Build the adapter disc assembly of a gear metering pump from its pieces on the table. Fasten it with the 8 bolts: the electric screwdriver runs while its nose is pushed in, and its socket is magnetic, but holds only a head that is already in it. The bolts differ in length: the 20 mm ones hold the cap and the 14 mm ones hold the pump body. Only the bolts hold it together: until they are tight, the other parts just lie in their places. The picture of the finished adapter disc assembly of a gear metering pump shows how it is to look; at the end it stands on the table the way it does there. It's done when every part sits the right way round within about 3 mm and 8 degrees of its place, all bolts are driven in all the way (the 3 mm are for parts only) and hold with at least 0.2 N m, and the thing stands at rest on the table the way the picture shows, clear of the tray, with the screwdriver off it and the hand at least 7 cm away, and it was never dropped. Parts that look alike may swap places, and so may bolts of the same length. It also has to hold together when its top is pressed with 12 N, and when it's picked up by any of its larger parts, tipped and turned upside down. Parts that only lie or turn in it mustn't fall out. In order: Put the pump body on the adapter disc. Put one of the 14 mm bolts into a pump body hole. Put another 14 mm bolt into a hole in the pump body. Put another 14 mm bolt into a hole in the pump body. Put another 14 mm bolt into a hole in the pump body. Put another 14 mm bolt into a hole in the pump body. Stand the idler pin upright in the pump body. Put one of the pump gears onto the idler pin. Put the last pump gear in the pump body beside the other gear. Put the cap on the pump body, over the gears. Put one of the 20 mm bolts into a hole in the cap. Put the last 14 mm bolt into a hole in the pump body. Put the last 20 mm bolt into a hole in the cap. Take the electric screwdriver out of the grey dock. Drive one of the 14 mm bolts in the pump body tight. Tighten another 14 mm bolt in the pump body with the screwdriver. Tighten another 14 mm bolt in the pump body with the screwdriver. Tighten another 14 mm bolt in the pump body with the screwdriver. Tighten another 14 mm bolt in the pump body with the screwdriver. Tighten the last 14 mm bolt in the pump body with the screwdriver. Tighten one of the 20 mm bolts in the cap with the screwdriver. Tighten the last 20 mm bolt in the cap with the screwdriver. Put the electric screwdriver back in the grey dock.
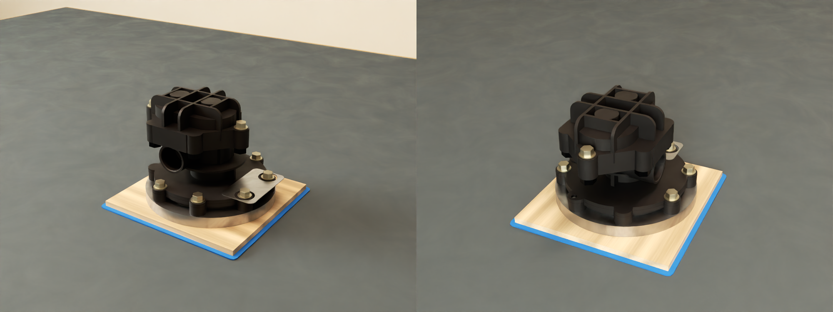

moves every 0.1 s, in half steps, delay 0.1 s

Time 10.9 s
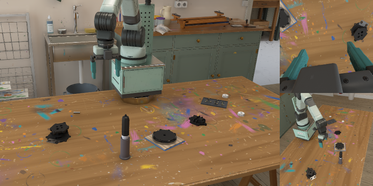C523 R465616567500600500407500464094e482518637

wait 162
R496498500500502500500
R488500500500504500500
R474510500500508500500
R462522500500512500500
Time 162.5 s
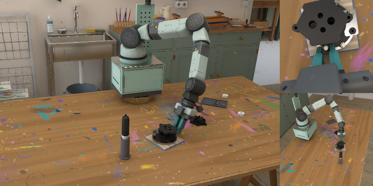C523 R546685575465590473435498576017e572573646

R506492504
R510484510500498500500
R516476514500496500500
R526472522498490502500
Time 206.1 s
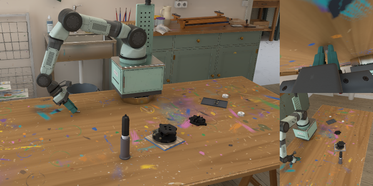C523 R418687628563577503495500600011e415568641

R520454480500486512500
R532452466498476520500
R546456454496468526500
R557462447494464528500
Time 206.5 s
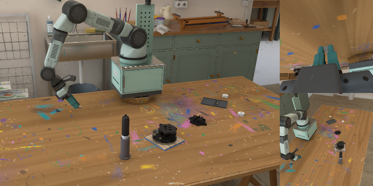C523 R425677621551586511478500598011e427554635

R565466439492460530500
R569468437488458532500
R571470437486458532500
R573474437484460530500
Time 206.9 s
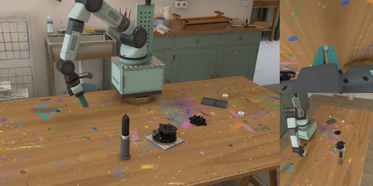C523 R438671610528595515453500588011e448540626

R579476435480460528500
R581478437478460526500
R581480441478460524500
R585480445476460522500
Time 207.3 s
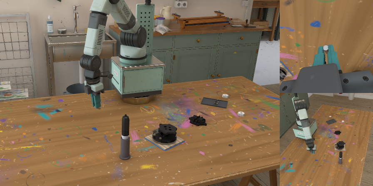C523 R455666596504600505429499570011e470532622

R591482445472458520500
R591484447472460518500
R593484449472460516500
R594486453470460514500
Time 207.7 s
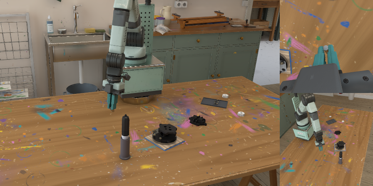C523 R474662584491598484411499545011e491528623

R600488455468460512500
R600490457468462510500
R600490459468462506500
R604492465466460504500
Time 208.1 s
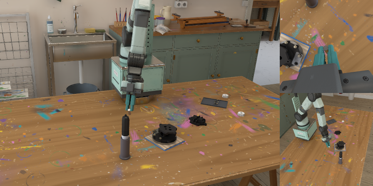C523 R499659574493589456401499513011e510529624

R604494469466460502500
R606498471466460498500
R608500473466460496500
R600508477470464494500
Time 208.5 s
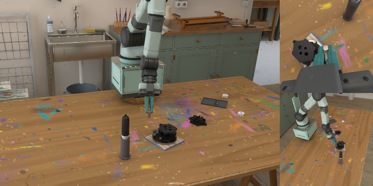C523 R519658568508577437401499487011e521534623

R582518483476470494500e540546476
R560522491482476494500
R540522494488484496500
R522522496494492498500
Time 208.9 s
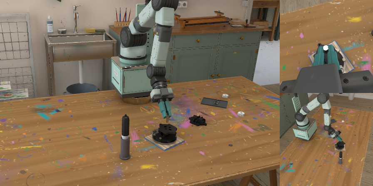C523 R536662565525565428406499467011e528544618

R510518498
R502512500
hold
hold
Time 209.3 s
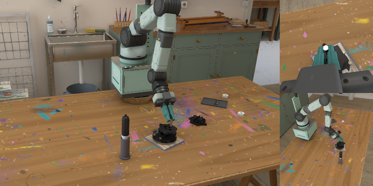C523 R538665565527564428406499465011e529547616

hold
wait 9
R500502500
R500504498
R498508498
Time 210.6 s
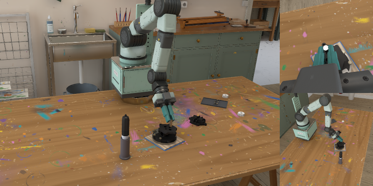C523 R538666564527564428406499465011e529547616

R498510498
R500510500
R502510500
R500508498
